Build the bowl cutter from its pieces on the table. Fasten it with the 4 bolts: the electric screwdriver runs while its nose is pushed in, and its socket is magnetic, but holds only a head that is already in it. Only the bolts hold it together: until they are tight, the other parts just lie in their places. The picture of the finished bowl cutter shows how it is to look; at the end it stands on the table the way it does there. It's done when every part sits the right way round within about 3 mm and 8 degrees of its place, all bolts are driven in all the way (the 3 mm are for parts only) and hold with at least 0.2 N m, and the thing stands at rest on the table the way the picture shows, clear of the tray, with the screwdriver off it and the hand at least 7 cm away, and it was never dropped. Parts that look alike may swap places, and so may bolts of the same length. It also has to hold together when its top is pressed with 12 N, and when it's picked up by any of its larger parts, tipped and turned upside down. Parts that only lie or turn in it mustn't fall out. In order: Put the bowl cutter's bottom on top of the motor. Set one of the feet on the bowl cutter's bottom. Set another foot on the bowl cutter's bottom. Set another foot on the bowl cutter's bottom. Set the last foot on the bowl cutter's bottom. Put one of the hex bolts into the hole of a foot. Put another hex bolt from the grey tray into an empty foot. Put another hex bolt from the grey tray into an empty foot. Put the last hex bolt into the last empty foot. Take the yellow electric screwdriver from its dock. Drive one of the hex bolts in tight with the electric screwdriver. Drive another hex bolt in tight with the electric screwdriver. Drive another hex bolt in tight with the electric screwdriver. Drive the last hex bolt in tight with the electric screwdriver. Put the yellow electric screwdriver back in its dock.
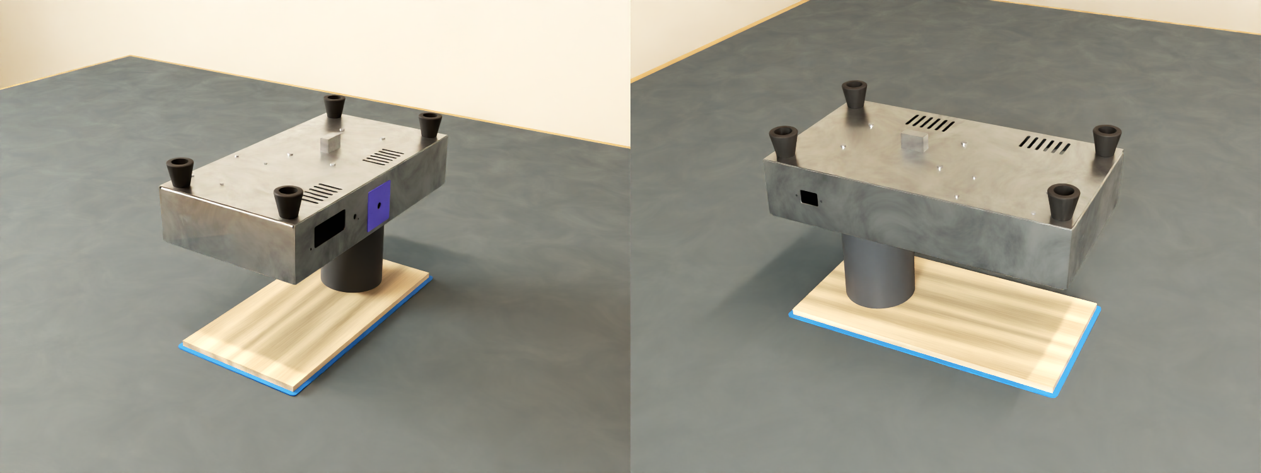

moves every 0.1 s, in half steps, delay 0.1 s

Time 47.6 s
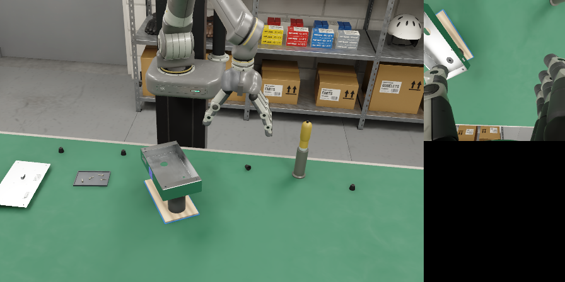C535 R526684537500600500600500490152t500408676i530590678m500590678r470590678e486592625

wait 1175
R496500500t500508500i500492500m500492500r500492500
R487502501t500512500i500488500m500488500r500488500
R472506503t500509500i500495500m500495500r500495500
R455512504t500506502i500499501m500499501r500499501
R436516504t500516504i500493502m500493502r500493502
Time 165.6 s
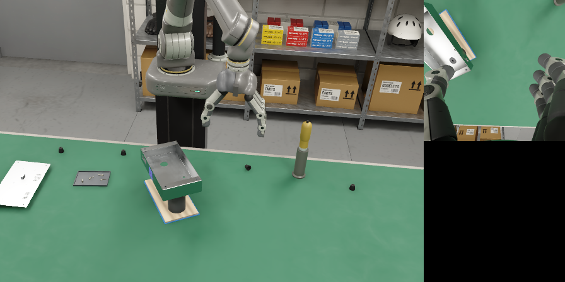C535 R521685538500600499600500490140t500418677i530581679m500581679r470581679e485591626

R419520505t500527504i500485503m500485503r500485503
R408522508500498500500t500528502i500484502m500484502r500484502
R402524509t500521500i500489501m500489501r500489501
R402524509t500510499i500494500m500494500r500494500
R403524507t500475496i500512497m500512497r500512497
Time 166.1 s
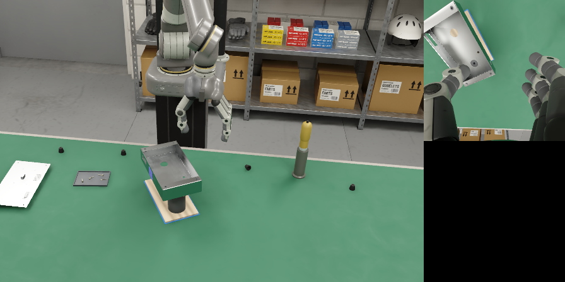C535 R497691539500600499600500491096t500446680i530565681m500565681r470565681e478588630

R402522509
R402520509
R403520507t500488497
R404524505499498502500
R403524507
